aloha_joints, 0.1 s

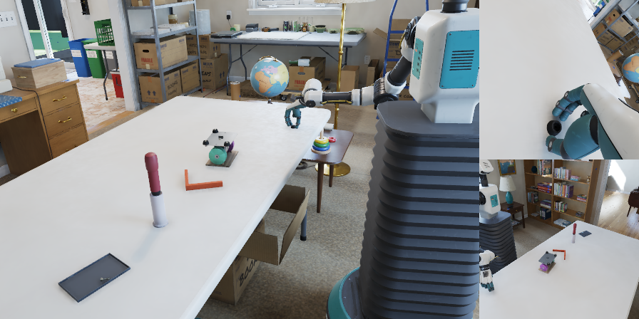R joints 8 38 77 12 -58 46, 452 -567 17, 0 -1 -100, 71 -71 1, 31, tips 15 24 124, 23 70 125, 6 70 125, -10 40 66, -21 39 60. Torso joints 357. Base. Camera 404 1225 682, 16 -89 -43, -99 -16 -4
[0.138, 0.662, 1.349, 0.207, -1.006, 0.796, 0.32, 0.015, 0.024, 0.124, 0.023, 0.070, 0.125, 0.006, 0.070, 0.125, -0.010, 0.040, 0.066, -0.021, 0.039, 0.060, 0.357, 0.000, 0.000, 0.000]

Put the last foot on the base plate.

[0.140, 0.658, 1.343, 0.203, -1.001, 0.795, 0.32, 0.015, 0.024, 0.124, 0.023, 0.070, 0.125, 0.006, 0.070, 0.125, -0.010, 0.040, 0.066, -0.021, 0.039, 0.060, 0.357, 0.000, 0.000, 0.000]
